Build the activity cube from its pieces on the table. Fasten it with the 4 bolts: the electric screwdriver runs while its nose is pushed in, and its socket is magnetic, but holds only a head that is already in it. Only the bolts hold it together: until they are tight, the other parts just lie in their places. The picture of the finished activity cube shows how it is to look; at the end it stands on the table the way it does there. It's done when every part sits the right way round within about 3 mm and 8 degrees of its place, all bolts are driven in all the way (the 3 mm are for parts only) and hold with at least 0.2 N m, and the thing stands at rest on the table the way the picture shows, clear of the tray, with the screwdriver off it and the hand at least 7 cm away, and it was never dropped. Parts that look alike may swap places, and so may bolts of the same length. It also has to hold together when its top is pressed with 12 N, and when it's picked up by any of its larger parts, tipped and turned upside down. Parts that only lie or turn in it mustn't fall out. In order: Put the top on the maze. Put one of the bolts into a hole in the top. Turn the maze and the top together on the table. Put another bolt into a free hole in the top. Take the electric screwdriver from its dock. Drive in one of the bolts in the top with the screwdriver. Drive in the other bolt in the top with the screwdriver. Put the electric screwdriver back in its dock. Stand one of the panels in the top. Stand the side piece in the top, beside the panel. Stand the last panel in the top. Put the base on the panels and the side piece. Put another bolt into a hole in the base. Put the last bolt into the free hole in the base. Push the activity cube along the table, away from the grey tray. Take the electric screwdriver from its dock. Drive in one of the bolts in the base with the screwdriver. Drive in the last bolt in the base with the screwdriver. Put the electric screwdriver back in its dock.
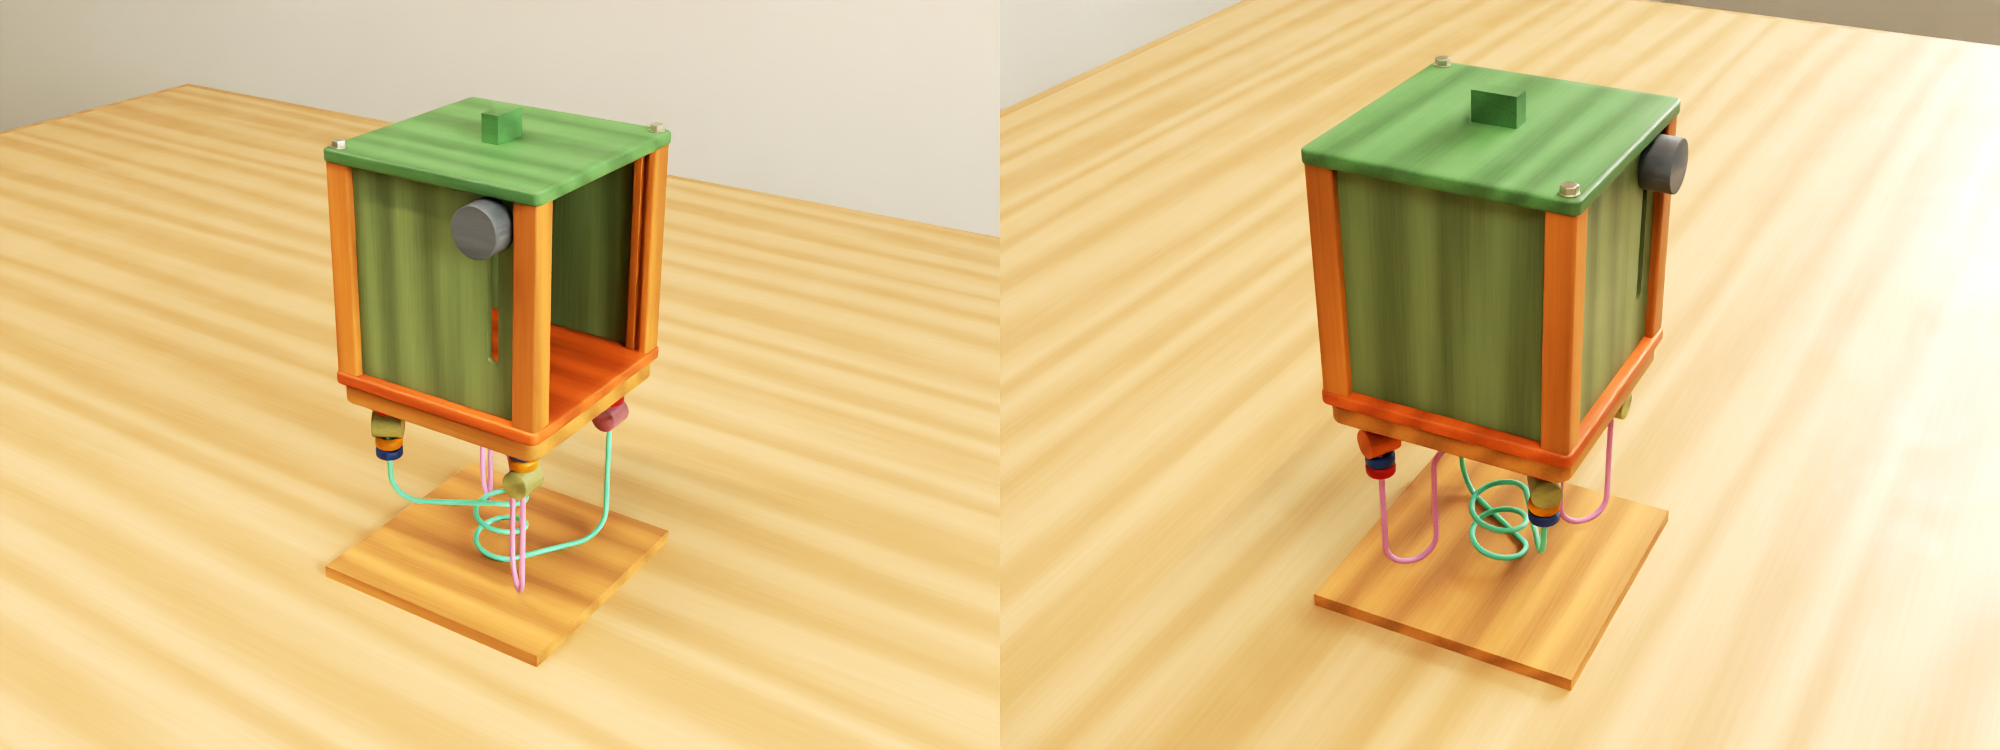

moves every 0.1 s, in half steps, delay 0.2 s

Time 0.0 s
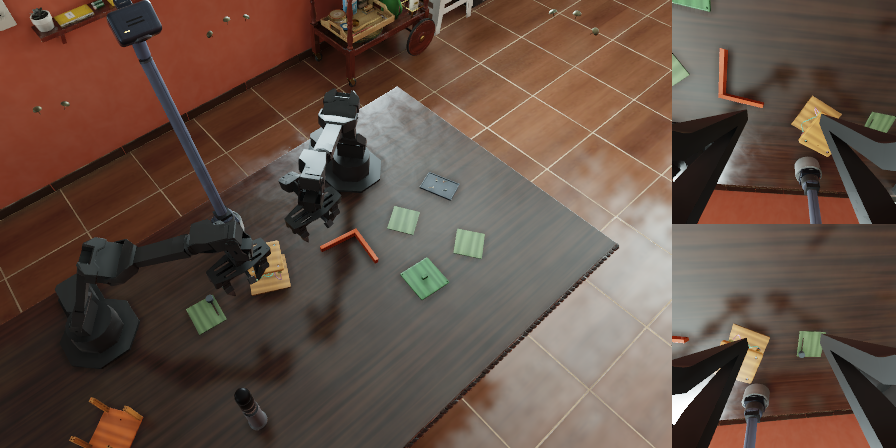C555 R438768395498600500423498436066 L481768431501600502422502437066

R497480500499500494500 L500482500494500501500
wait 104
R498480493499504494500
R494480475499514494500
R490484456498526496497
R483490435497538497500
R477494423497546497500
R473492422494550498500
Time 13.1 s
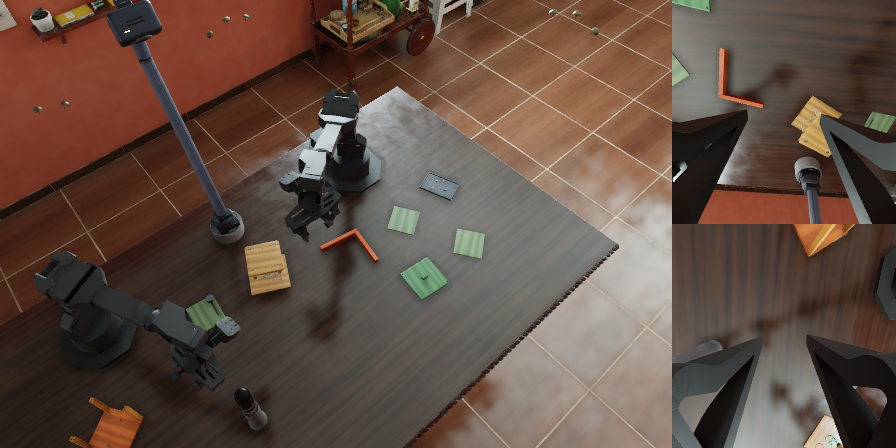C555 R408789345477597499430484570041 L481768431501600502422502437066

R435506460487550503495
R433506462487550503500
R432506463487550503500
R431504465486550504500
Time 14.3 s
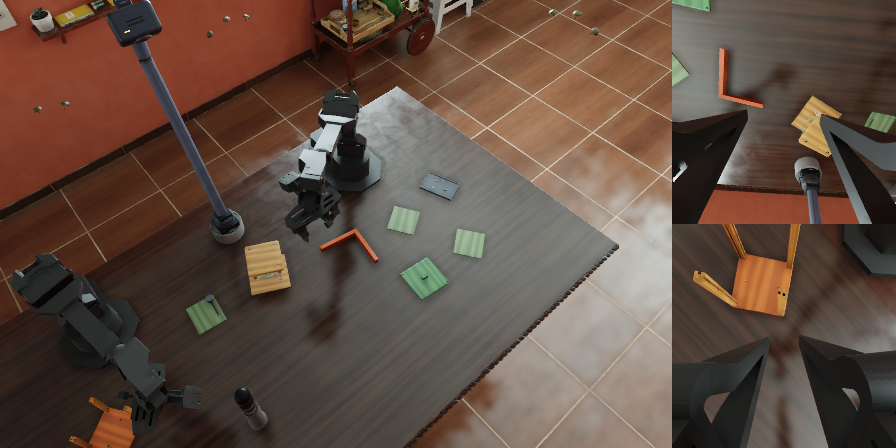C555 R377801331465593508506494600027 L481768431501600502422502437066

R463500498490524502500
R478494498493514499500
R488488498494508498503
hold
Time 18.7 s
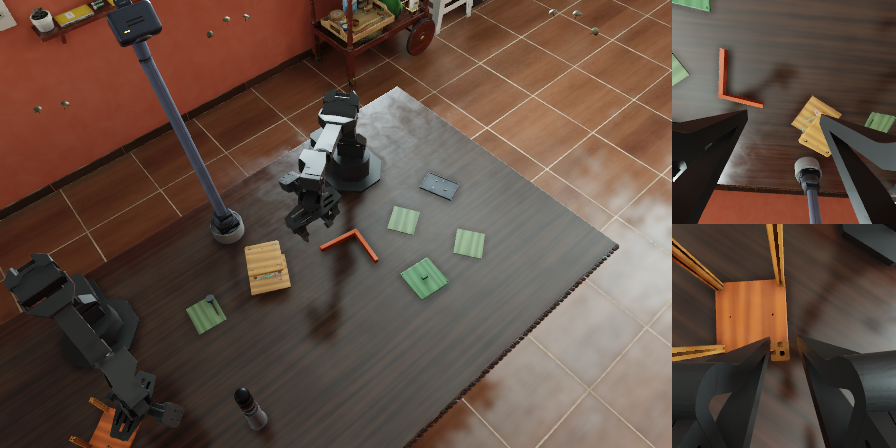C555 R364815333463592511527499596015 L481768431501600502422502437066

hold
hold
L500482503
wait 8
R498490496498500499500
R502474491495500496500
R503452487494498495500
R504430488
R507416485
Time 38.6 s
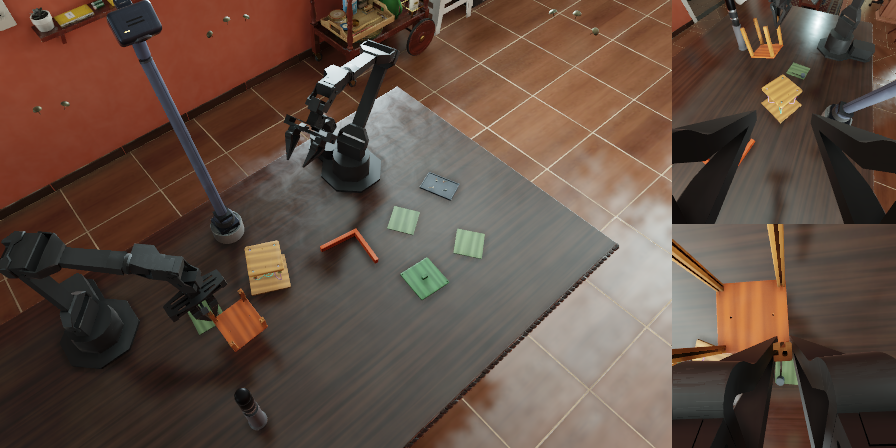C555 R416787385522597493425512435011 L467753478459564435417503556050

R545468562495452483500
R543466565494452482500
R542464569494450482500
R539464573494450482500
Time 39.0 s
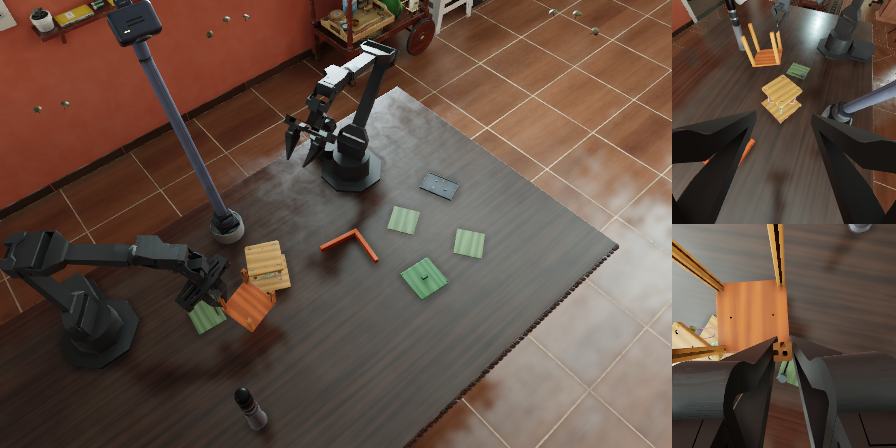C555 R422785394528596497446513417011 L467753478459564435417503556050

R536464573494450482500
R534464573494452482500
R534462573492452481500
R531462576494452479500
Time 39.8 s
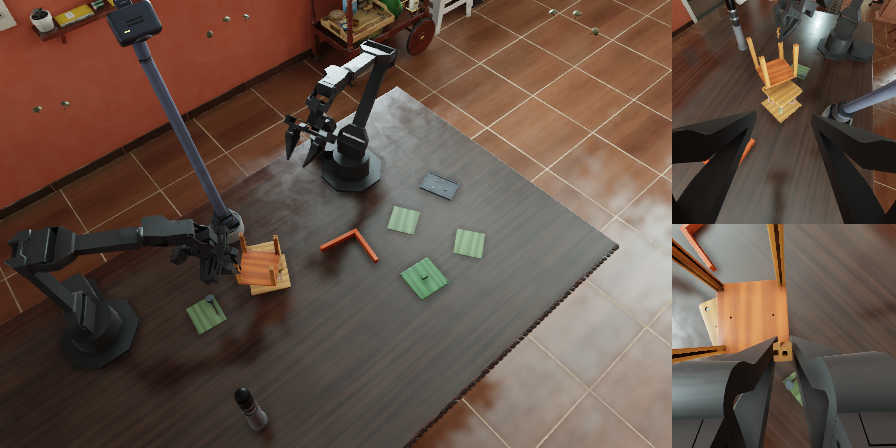C555 R430780415539592507498509400011 L467753478459564435417503556050

R515508543496474489500
R510520523
R505526509
R503520505
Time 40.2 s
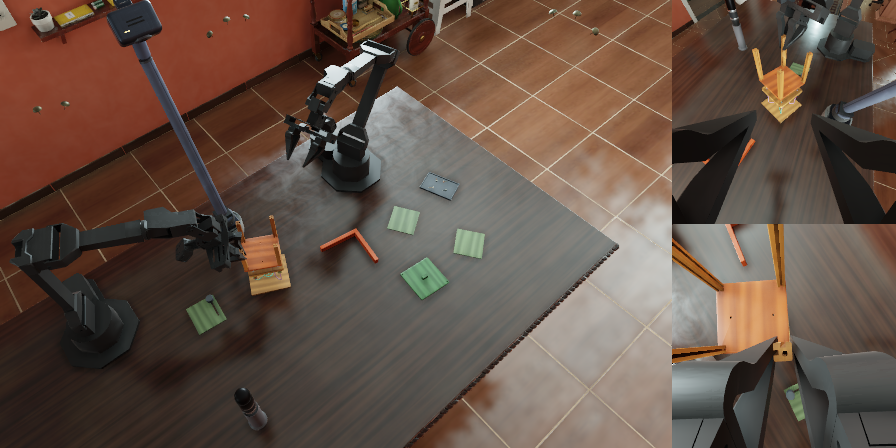C555 R432781424543589512517505402011 L467753478459564435417503556050

hold
R502498504503500497500
R502492504
hold
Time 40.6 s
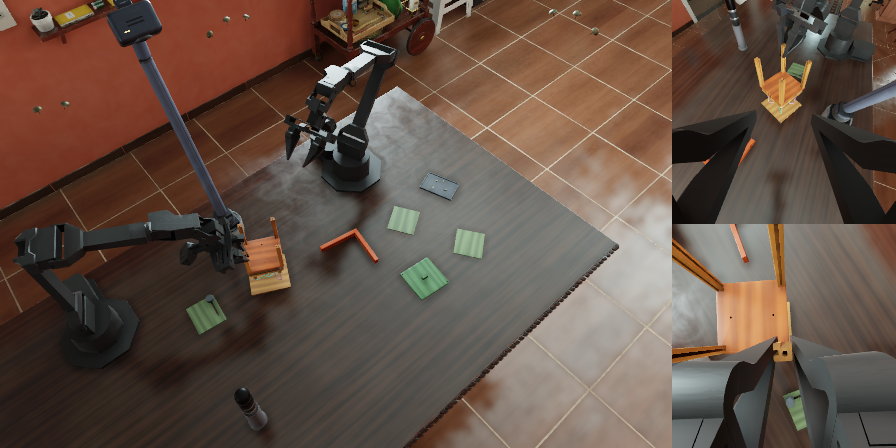C555 R433785424543589512518504402011 L467753478459564435417503556050

hold
hold
hold
hold
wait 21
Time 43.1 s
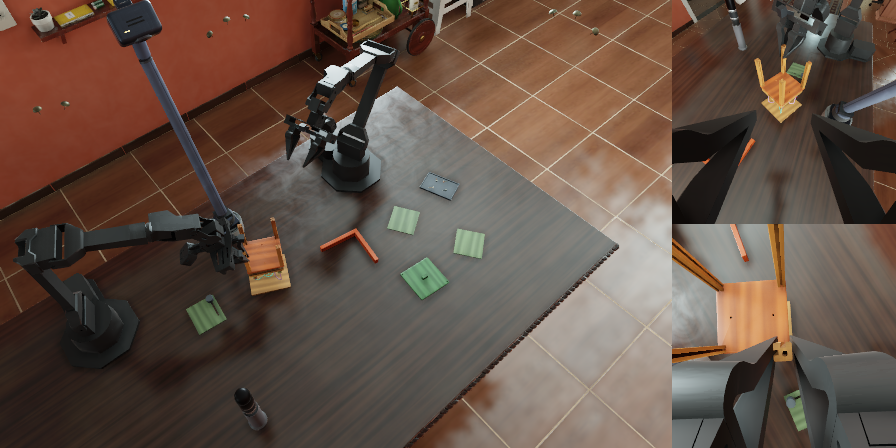C555 R433785424543590512518505402011 L467753478459565435417503556050

hold
hold
hold
R503492497
R502494494
R501496493
R502494491
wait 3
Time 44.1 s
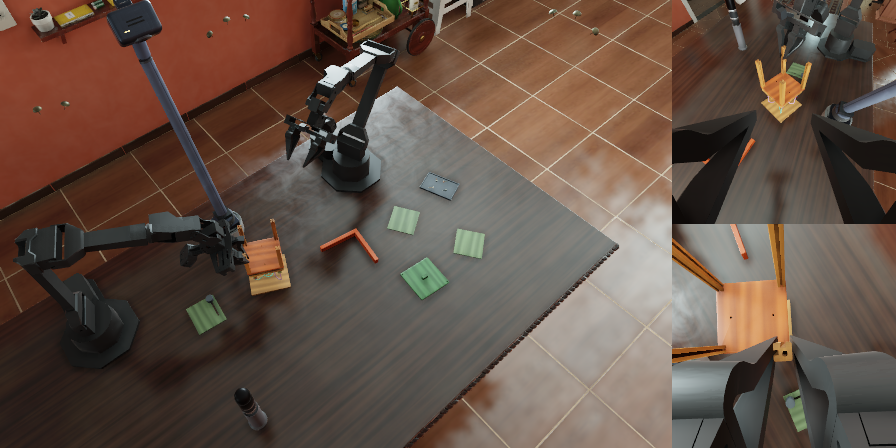C555 R432787424542590512519505402011 L467753478459565435417503556050

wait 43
R504486495
R504490495
R504492495
R505494494
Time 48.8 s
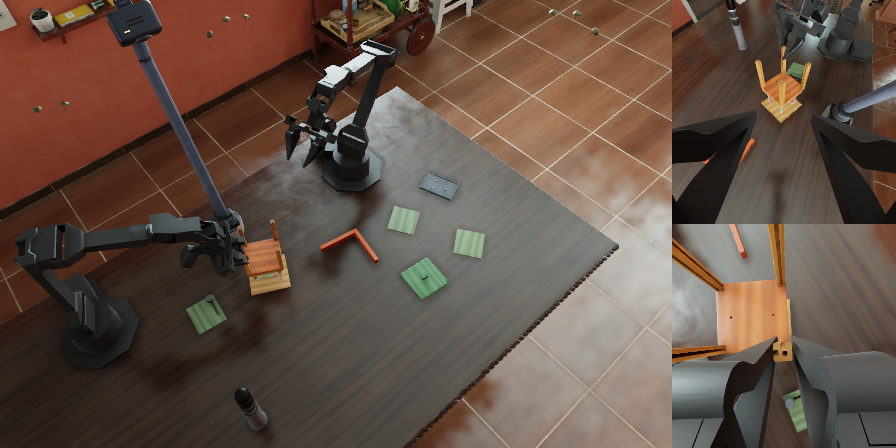C555 R432787423542590512519505402011 L467753478459565435417503556050

R505494494
R504496495
R504498495
R504498495
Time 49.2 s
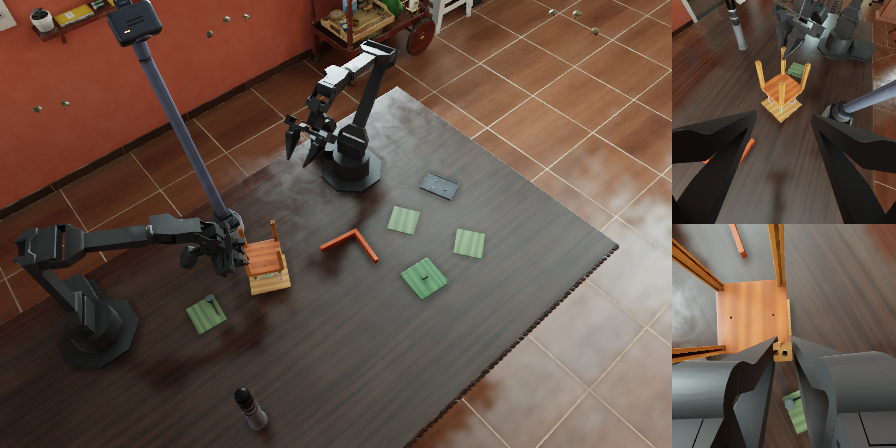C555 R432788423543589513519505402011 L467753478459565435417503556050

R504498495
hold
hold
hold
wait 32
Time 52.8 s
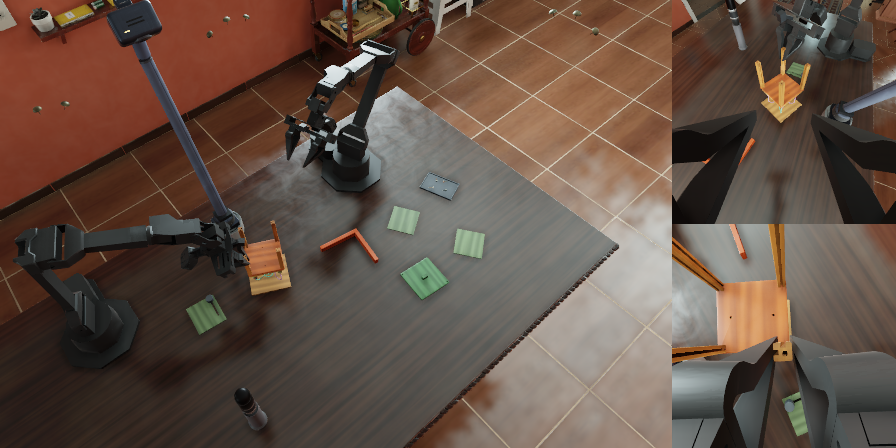C555 R433788423544589513519505402011 L467753478459565435417503556050

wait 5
R504498495498500499500
R505494497500500497500
R510486498499498494500
R516480500499496492500
R516478500
hold
R515478504
R511478506
R505478507501502493500
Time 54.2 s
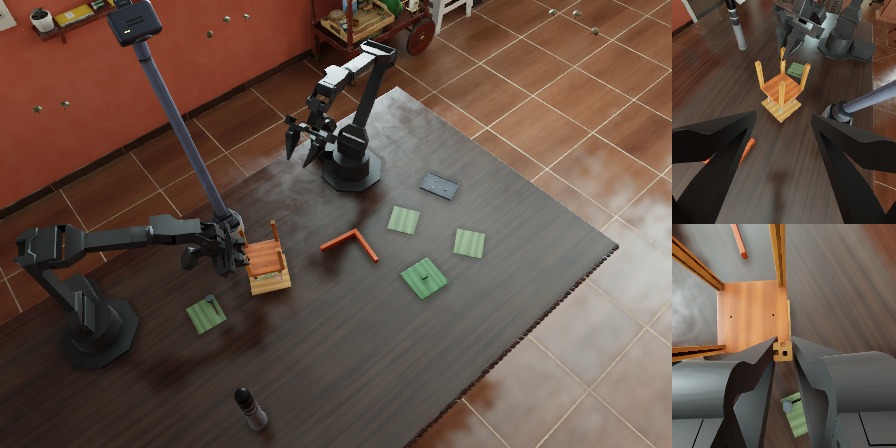C555 R433788423544589513521504402011 L467753478459565435417503556050

R498476506501504493500
R495476506
R494476508502504494500
R495476506
R495476503502504494500
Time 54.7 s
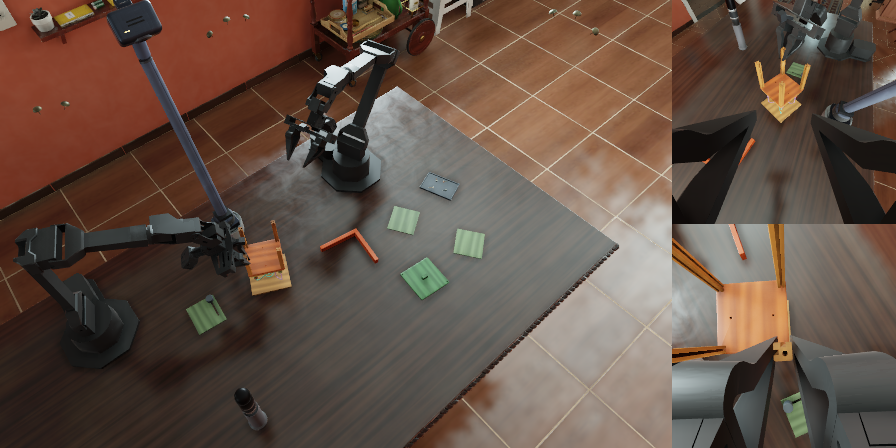C555 R433788423544589511519503402011 L467753478459565435417503556050

R497476500502502494500
R500476497502500494500
R507476495502498494500
R511478496502496494500
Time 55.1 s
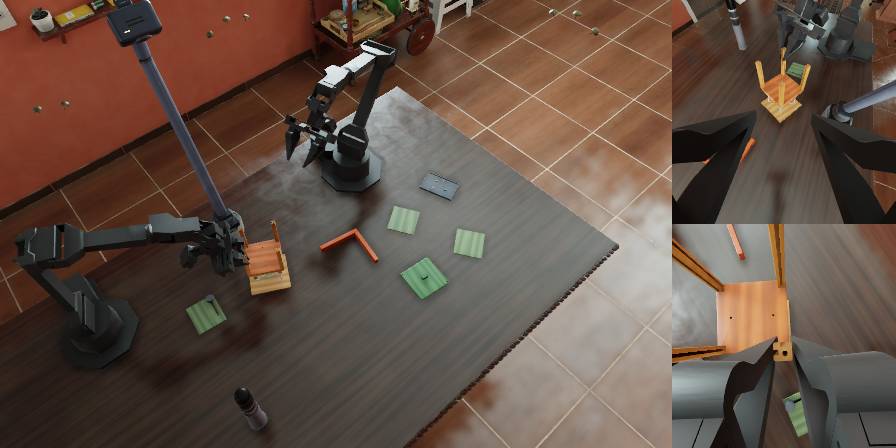C555 R432788424544589511517503402011 L467753478459565435417503556050

R514478496
R514478496501496493500
hold
hold
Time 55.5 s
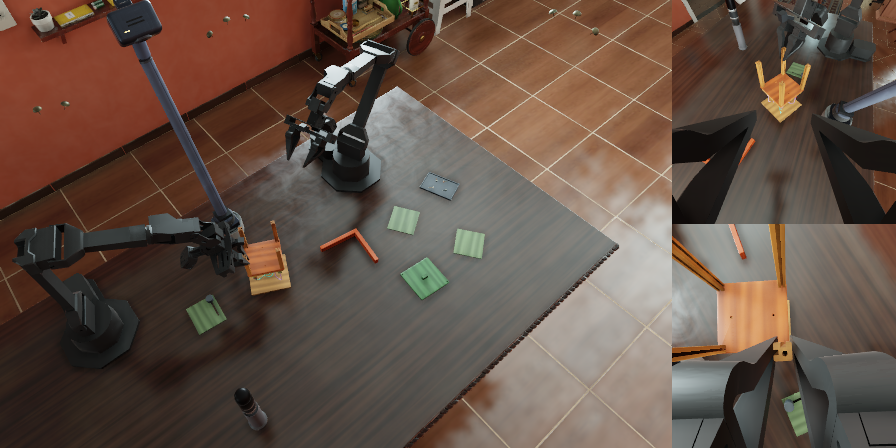C555 R432788423544589512519504402011 L467753478459565435417503556050

R513480500
R512480504502500494500
R512480504502502494500
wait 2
R510480503502502494500
hold
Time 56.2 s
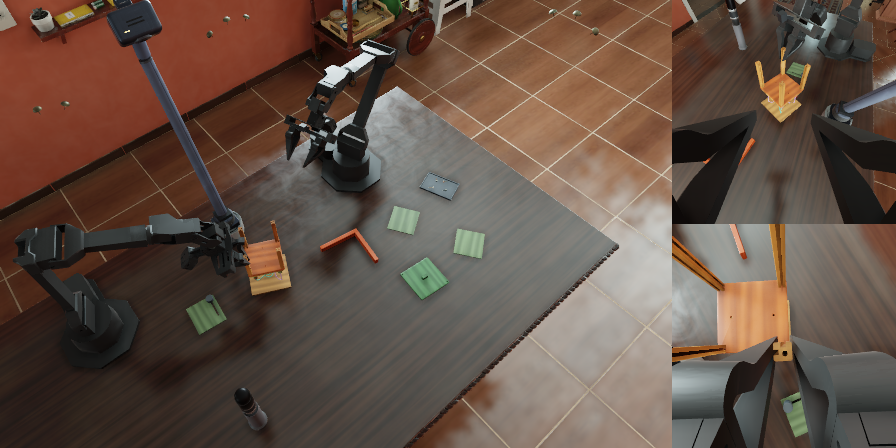C555 R433788423544589512519503402011 L467753478459565435417503556050

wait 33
R510480503502502494514
R510480503502502494513
hold
hold
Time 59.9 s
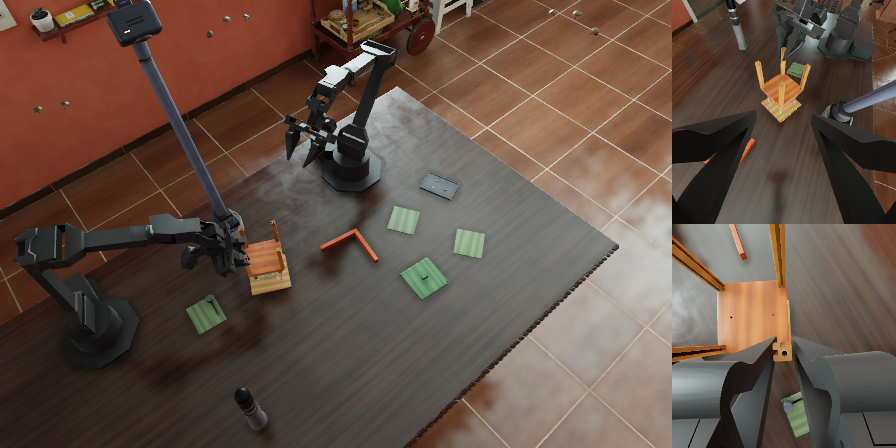C555 R433788423544589512519504402021 L467753478459565435417503556050

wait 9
R507478503
R503466503502498491500
R496448502
R487428500
R478408498
R480404499503498490500
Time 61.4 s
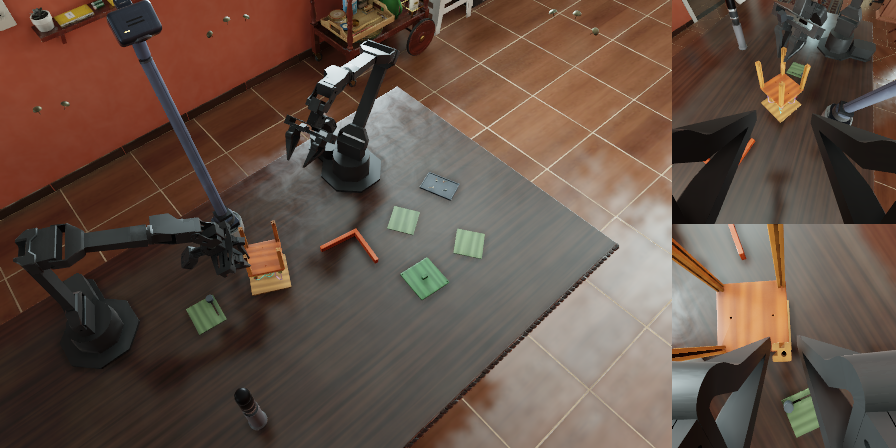C555 R432787423544589511519503402024 L467753478459565435417503556050

R484414500
R490432502
hold
hold
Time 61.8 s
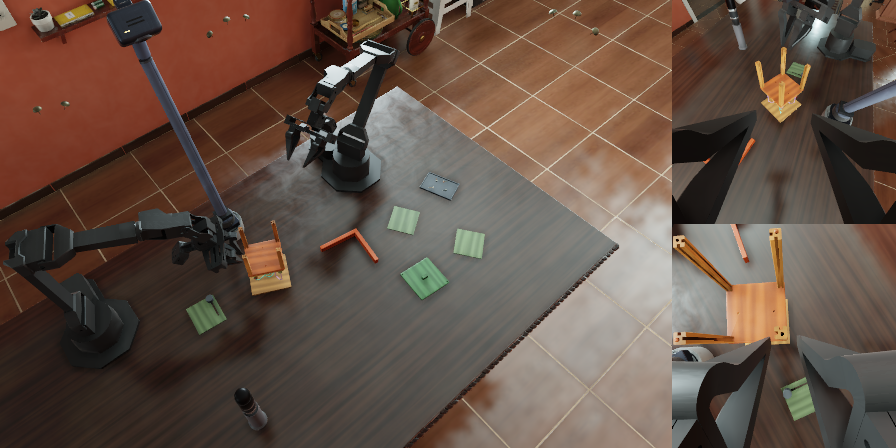C555 R429779422544589512519503402024 L467753478459565435417503556050

hold
hold
hold
hold
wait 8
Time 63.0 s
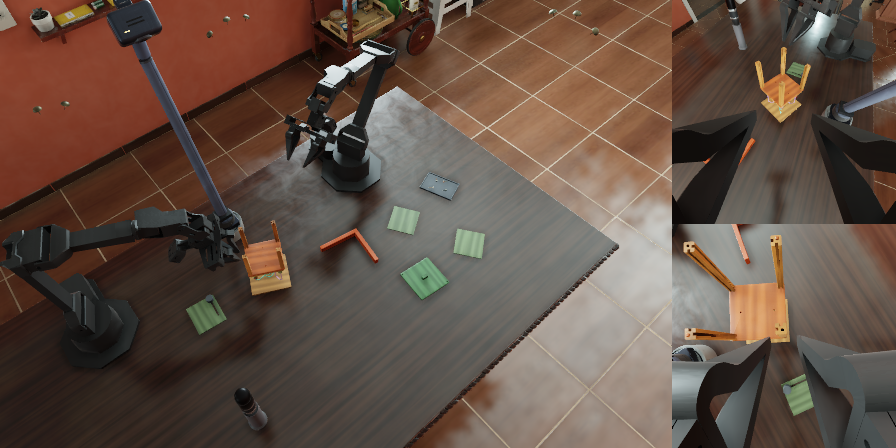C555 R428777422544589512519503402024 L467753478459565435417503556050

hold
hold
hold
hold
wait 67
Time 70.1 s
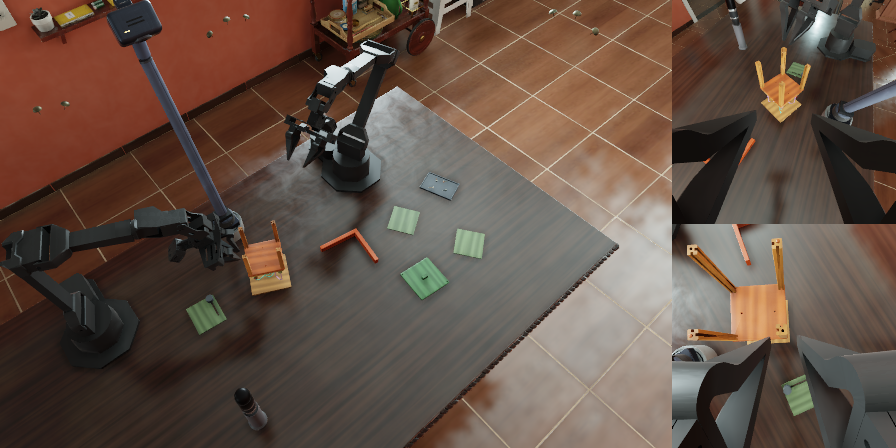C555 R428777422545589512519503402024 L467753478459565435417503556050

hold
hold
hold
hold
hold
hold
hold
hold
hold
hold
hold
hold
hold
hold
hold
hold
hold
hold
hold
hold
hold
hold
hold
hold
hold
hold
hold
hold
hold
hold
hold
hold
hold
hold
hold
hold
hold
hold
hold
hold
hold
hold
hold
hold
hold
hold
R502472504
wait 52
L516486490497494500500
L536486478497486497496
L566502469503478490500
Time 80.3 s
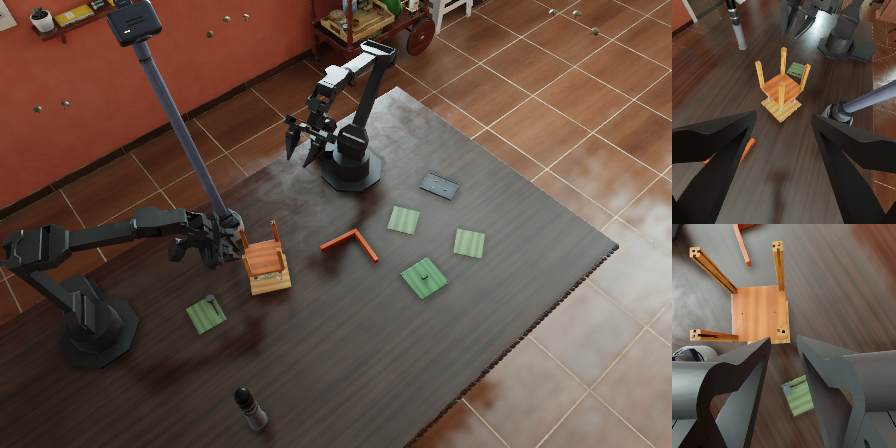C555 R428776422545589512519503402024 L467753478459565435417504556050

L589524466511474483496
L608544474519472477500
L623556481524472476496
L632566496532472477500
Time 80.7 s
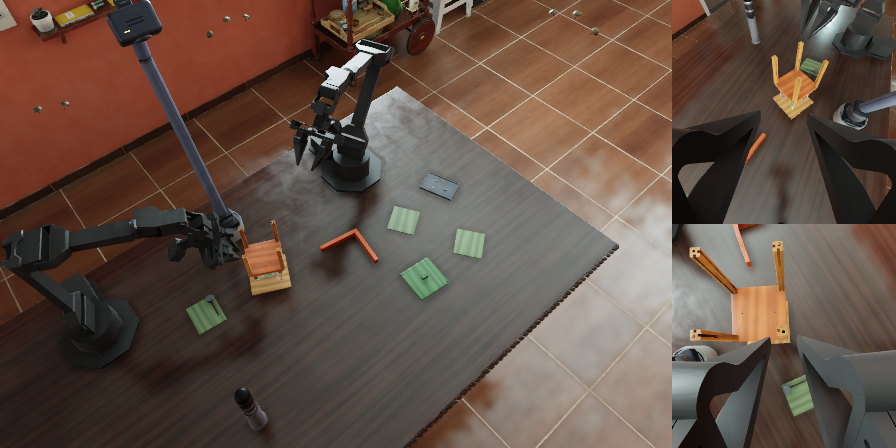C555 R428776422545589512519503402024 L477756474471570434412507547042

L633570510535474479496
L631568526538476485500
L625566539539476490495
L619562553541476497500
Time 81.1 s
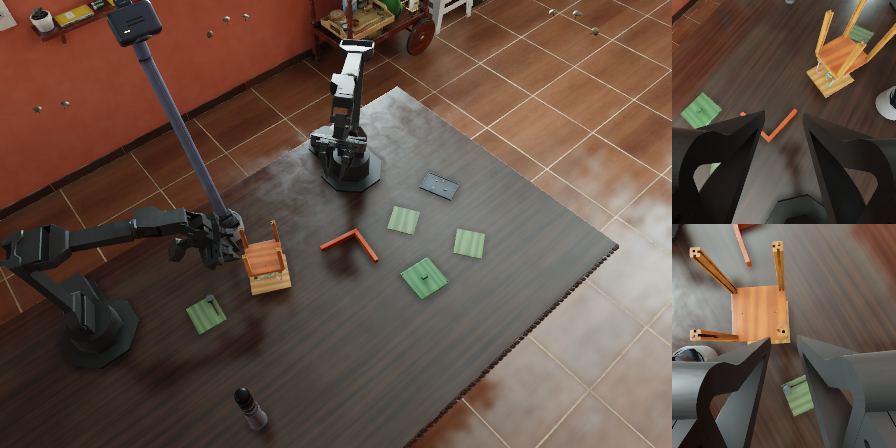C555 R428776422545589512519503402024 L495765473488581443408513537034

L615558564541478500496
L610556571542478505500
L609556572542478508500
L607550571539476509500
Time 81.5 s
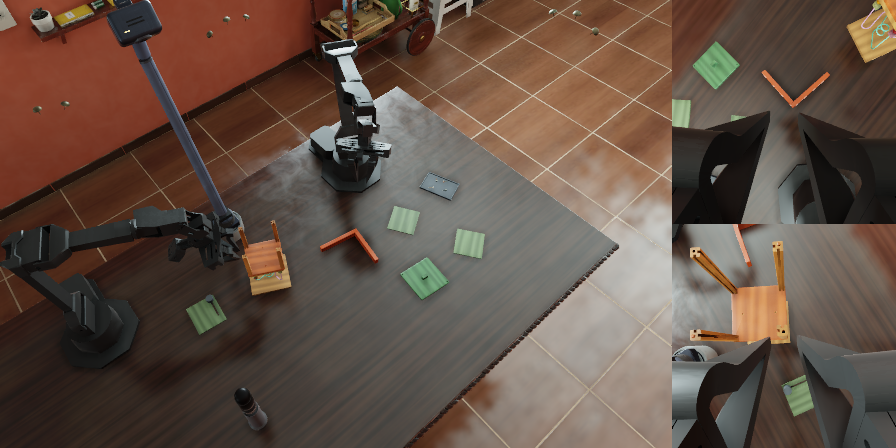C555 R428776422545589512519503402024 L517777482499593464404509527025

L607544565537476509496
L605542564538476507500
L603540563536476506500
L606542560537476502500
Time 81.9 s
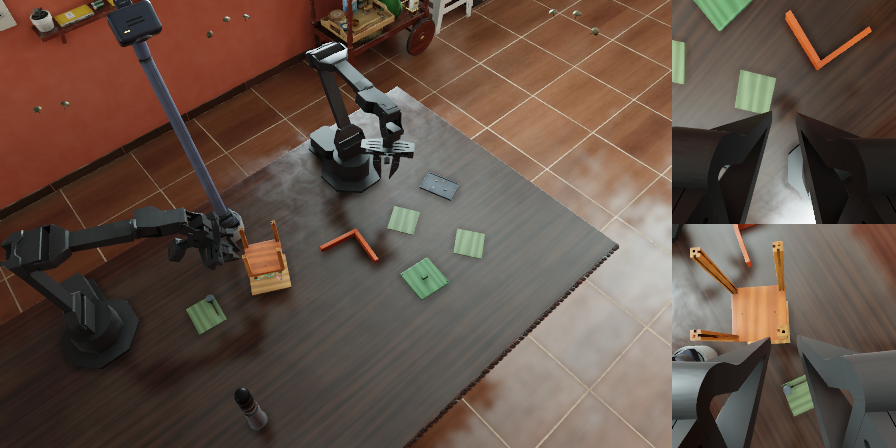C555 R428776422545589512519503402024 L533786493497599486401499516021

L610544558537478499500
L613548558539480496500
L616552560539482493503
L616556563540484491500
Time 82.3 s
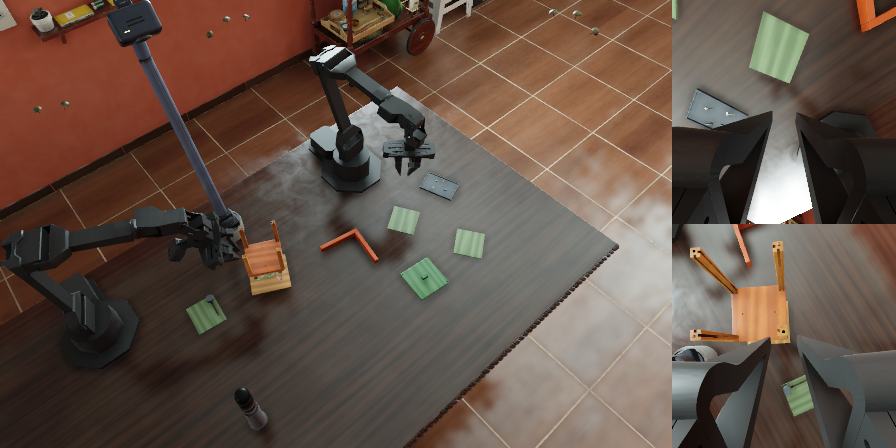C555 R428776422545589512519503402024 L547793502495600505400495503021

L614560566539484490496
L610562568538488492500
L604566568536490493500
L583568559532494495500
